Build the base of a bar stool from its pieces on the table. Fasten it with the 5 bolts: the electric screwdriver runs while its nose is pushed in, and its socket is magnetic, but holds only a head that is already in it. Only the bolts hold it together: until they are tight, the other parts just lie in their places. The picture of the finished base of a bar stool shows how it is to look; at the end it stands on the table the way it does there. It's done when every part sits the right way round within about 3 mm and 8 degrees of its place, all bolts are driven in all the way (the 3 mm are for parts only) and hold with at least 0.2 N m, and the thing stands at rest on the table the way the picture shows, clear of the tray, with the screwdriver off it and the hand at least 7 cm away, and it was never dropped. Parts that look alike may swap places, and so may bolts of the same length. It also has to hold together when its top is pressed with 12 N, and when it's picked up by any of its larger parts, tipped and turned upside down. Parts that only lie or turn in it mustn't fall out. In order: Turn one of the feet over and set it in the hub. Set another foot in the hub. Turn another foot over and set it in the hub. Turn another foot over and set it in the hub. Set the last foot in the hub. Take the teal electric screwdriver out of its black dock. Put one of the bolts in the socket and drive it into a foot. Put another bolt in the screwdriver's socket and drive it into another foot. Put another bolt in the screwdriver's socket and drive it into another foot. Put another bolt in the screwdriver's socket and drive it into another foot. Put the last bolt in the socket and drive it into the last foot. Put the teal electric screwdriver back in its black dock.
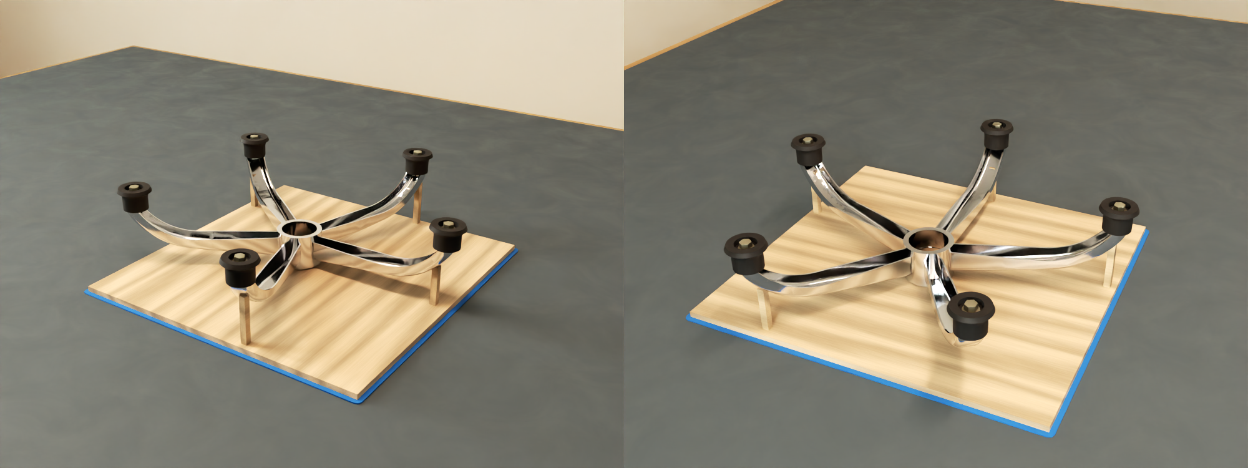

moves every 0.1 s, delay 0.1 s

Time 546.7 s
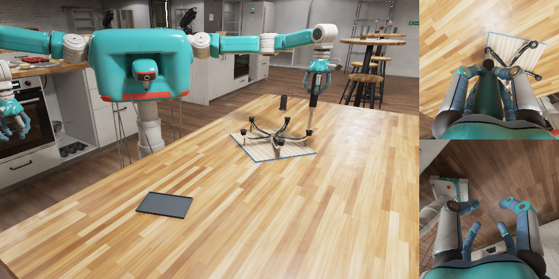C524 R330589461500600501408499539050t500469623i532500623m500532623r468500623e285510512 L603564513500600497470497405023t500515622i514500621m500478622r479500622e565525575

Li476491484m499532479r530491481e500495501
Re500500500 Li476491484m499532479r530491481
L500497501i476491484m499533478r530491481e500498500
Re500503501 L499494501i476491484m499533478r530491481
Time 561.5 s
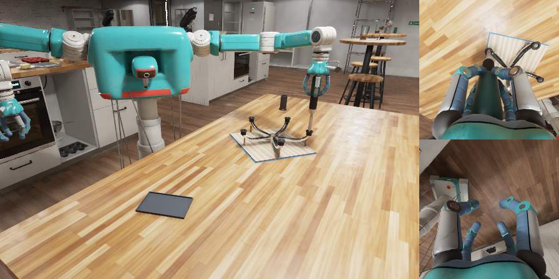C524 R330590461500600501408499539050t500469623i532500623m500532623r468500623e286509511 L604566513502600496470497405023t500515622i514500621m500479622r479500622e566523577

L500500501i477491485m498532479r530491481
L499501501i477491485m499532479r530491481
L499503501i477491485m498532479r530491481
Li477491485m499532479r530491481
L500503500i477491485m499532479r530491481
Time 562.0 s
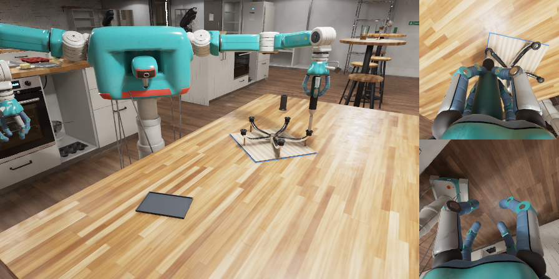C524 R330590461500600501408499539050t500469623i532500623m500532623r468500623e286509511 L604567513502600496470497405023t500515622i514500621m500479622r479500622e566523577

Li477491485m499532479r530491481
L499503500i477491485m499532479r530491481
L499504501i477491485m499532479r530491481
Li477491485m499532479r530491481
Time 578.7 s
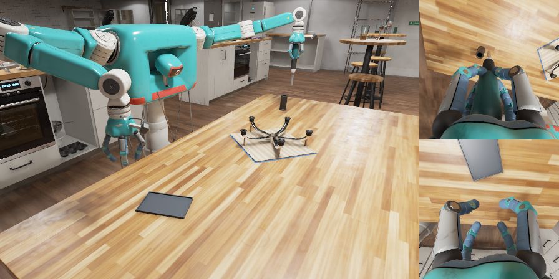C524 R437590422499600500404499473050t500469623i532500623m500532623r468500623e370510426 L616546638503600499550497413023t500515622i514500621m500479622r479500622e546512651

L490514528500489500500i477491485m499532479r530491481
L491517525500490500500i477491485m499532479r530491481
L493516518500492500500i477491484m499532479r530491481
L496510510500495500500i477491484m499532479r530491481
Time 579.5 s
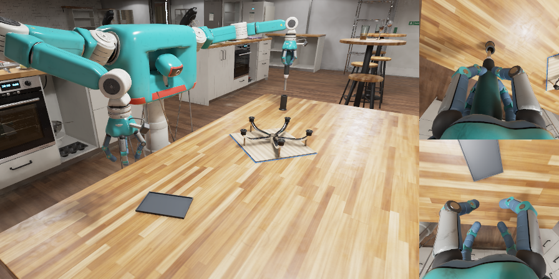C524 R437590422499600500404499472050t500469623i532500623m500532623r468500623e370510426 L611557651503600499566497424023t500515622i514500621m500479622r479500622e539513662

R498498500 L500497499i477491484m499532479r530491481
Li477491484m499532479r530491481
Li477491484m499532479r530491481
Li477491484m499532479r530491481
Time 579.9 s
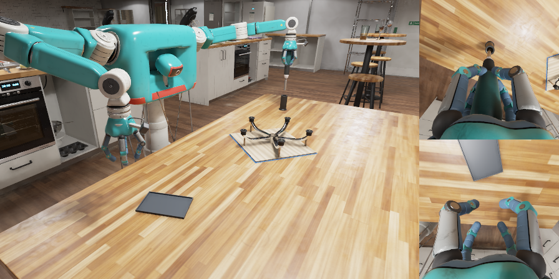C524 R437590422499600500404499472050t500469623i532500623m500532623r468500623e370510426 L612557651503600499565497424023t500515622i514500621m500479622r479500622e539513662

Li477491484m499532479r530491481
Li477491484m499532479r530491481
Li477491484m499532479r530491481
Li477491484m499532479r530491481
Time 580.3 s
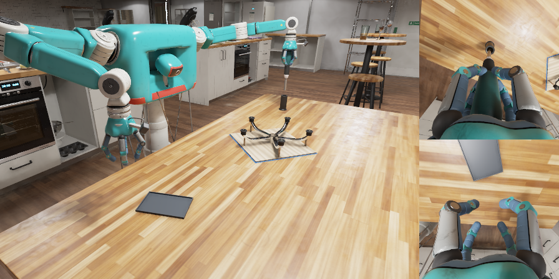C524 R437590422499600500404499472050t500469623i532500623m500532623r468500623e370510426 L612557651503600499565497424023t500515622i514500621m500479622r479500622e539513662

Li477491484m499532479r530491481
Li477491484m499532479r530491481
L499499500i477491484m499532479r530491481
L499502499i477491484m499532479r530491481
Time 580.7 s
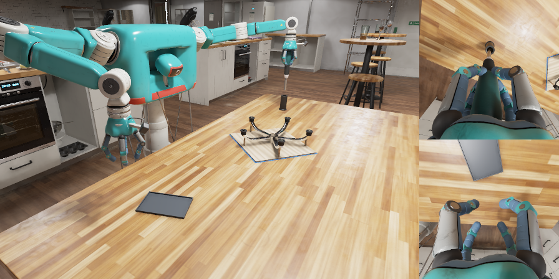C524 R437590422499600500404499472050t500469623i532500623m500532623r468500623e370510426 L612557651503600499565497424023t500515622i514500621m500479622r479500622e539513662

L499507499i477491484m499532479r530491481
L499514500i477491484m499532479r530491481
L499519500i477491484m499532479r530491481
L499521499i477491484m499532479r530491481
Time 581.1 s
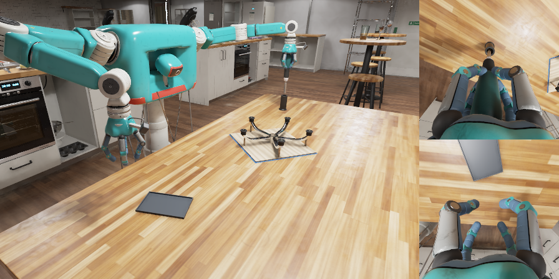C524 R437590422499600500404499472050t500469623i532500623m500532623r468500623e370510426 L612563651503600499565497424023t500515622i514500621m500479622r479500622e539515663

L499521499i477491484m499532479r530491481
L498522499i477491485m499532479r530491482
L498522500i477491485m499532479r530491482
L499521500i477491484m499532479r530491481
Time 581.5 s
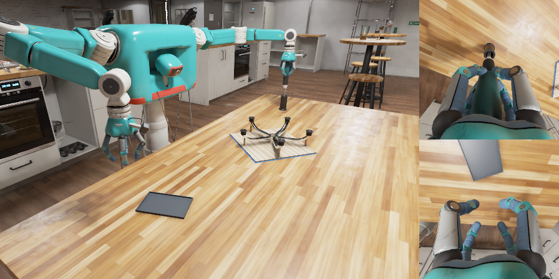C524 R437590422499600500404499472050t500469623i532500623m500532623r468500623e370510426 L611574650503600499565498424023t500515622i514500621m500479622r479500622e538518663

L499516501i477491484m499532479r530491481
L499510501i477491484m499532479r529491481
L499504501i477491484m499532479r529491481
Li477491484m499532479r529491481
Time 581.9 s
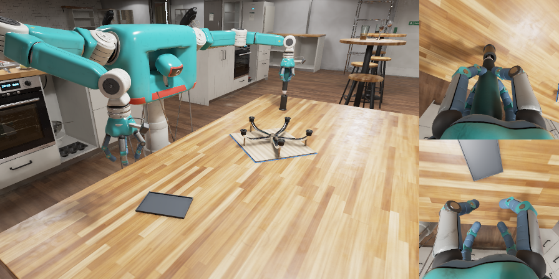C524 R437590422499600500404499472050t500469623i532500623m500532623r468500623e370510426 L611581650503600499565498424023t500515622i514500621m500479622r479500622e538522663

L500497500i477491484m499532479r530491481
Li477491484m499532479r530491481
Li477491484m499532479r529491481
Li477491484m499532479r529491481
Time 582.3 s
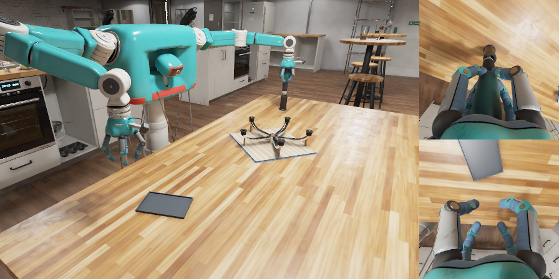C524 R437590422499600500404499472050t500469623i532500623m500532623r468500623e370510426 L611581650503600499565497424023t500515622i514500621m500479622r479500622e538522663

Li477491484m499532479r529491481
L499498500i477491484m499532479r530491481
L500500500i477491484m499532479r530491481
L500501500i477491484m499532479r529491481
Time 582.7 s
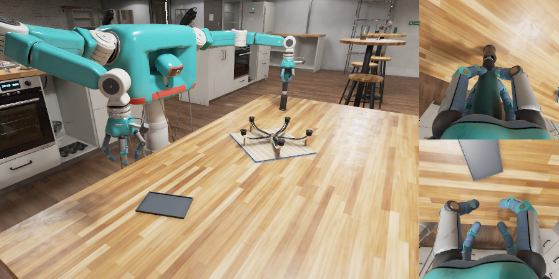C524 R437590422499600500404499472050t500469623i532500623m500532623r468500623e370510426 L611582650503600499565497424023t500515622i514500621m500479622r479500622e538522663

L500502500i477491484m499532479r529491481
L499502500i477491484m499532479r529491481
L498502500i477491484m499532479r530491481
L498502500i477491484m499532479r530491481
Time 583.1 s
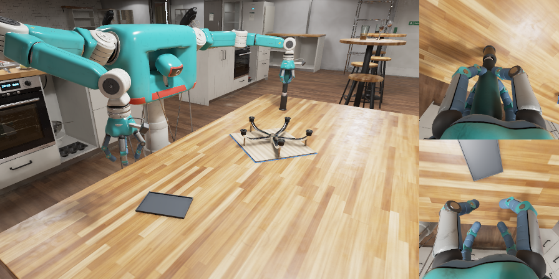C524 R437590422499600500404499472050t500469623i532500623m500532623r468500623e370510426 L612584650503600499565497424023t500515622i514500621m500479622r479500622e539523663

L499503500i477491484m499532479r530491481
L499503501i477491484m499532479r529491481
L500502502i477491484m499532479r529491481
L499498501500500500500i477491485m499532479r530491481
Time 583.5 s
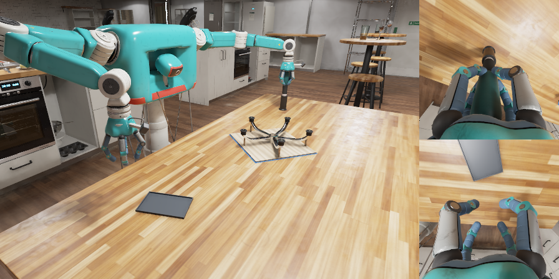C524 R437590422499600500404499472050t500469623i532500623m500532623r468500623e370510426 L612586650504600499565497424023t500515622i514500621m500479622r479500622e539524663

L499497501i477491485m499532479r530491481
Li477491485m499532479r529491481
Li477491485m499532479r530491481
Li477491485m499532479r530491481
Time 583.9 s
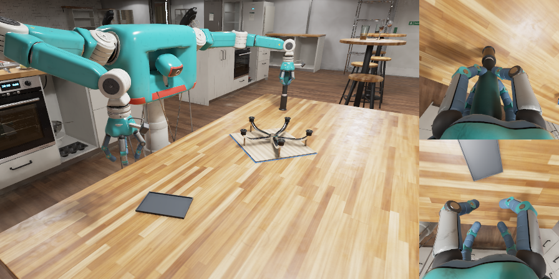C524 R437590422499600500404499472050t500469623i532500623m500532623r468500623e370510426 L612586650503600499565497424023t500515622i514500621m500479622r479500622e539524663

Li477491485m499532479r530491481
Li477491485m499532479r530491481
Li477491485m499532479r530491481
L499498502t500491495i486496492m499519490r518495491
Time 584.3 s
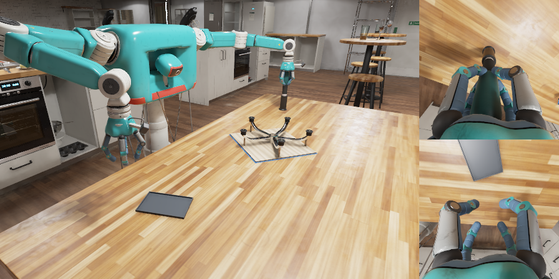C524 R437590422499600500404499472050t500469623i532500623m500532623r468500623e370510426 L612586650503600499565497424023t500515622i514500621m500479622r479500622e539524663

Lt500499500i499499500m500502500r502499500
Lt500501500i501500500m500499500r499500500
Lt500502500i502500500m500498500r498500500
Lt500503499i503500499m500497499r497500499
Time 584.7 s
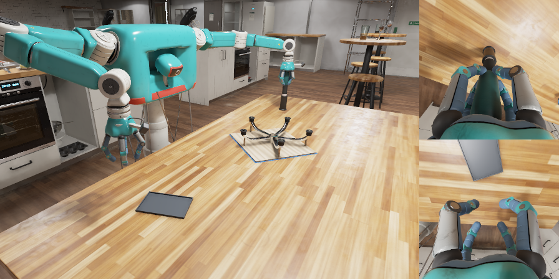C524 R437590422499600500404499472050t500469623i532500623m500532623r468500623e370510426 L612585650504600499565497424027t500517623i516500622m500477623r477500623e539524663

Lt500509500i510500500m500493500r494500500
Lt500520500i519500501m500484500r483500500
Li519500501
Lt500511500m500492500r491500500
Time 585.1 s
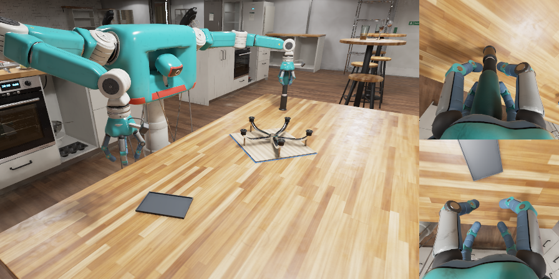C524 R437590422499600500404499472050t500469623i532500623m500532623r468500623e370510426 L611585651503600499565497424050t500531623i528500623m500467623r467500623e539524663

Lr498500500
hold
hold
L500497500
L500492500
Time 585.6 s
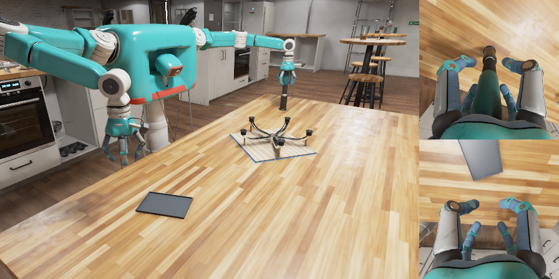C524 R437590422499600500404499472050t500469623i532500623m500532623r468500623e370510426 L611585650503600499565497424062t500538623i538500623m500462623r462500623e539524663

L499483500
L499474499
L499466500
L499460500
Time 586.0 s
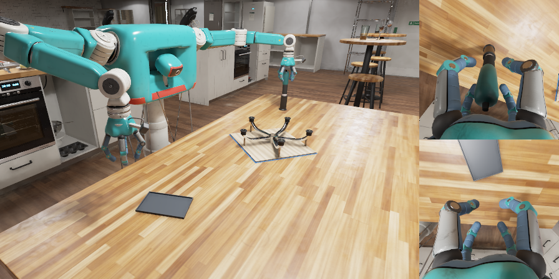C524 R437590422499600500404499472050t500469623i532500623m500532623r468500623e370510426 L611577650504600499565497424062t500538623i538500623m500462623r462500623e538521663

L499458501
L499461501
L499469502
L500479501
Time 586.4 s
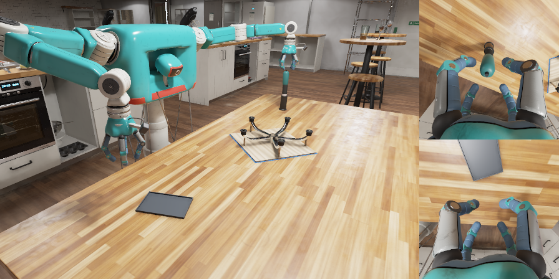C524 R437590422499600500404499472050t500469623i532500623m500532623r468500623e370510426 L611561650504600499565497424062t500538623i538500623m500462623r462500623e538515663

L500488500
hold
hold
L499498501
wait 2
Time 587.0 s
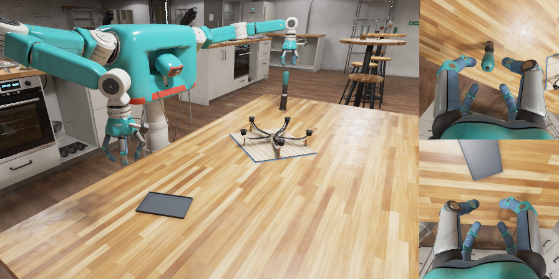C524 R437590422499600500404499472050t500469623i532500623m500532623r468500623e370510426 L611557650503600499565497424062t500538623i538500623m500462623r462500623e538513662

hold
hold
hold
hold
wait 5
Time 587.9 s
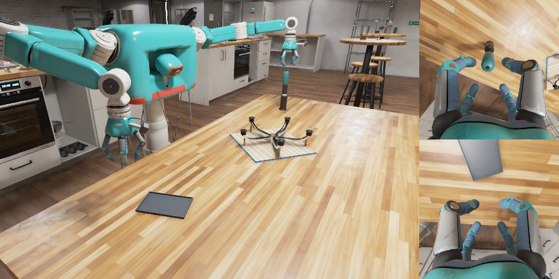C524 R437590422499600500404499472050t500469623i532500623m500532623r468500623e370510426 L611557650503600499565497424062t500538623i538500623m500462623r462500623e538513662

hold
hold
hold
hold
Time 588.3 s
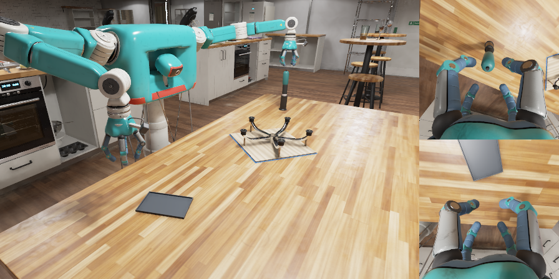C524 R437590422499600500404499472050t500469623i532500623m500532623r468500623e370510426 L611557650503600499565497424062t500538623i538500623m500462623r462500623e538513662

hold
hold
hold
hold
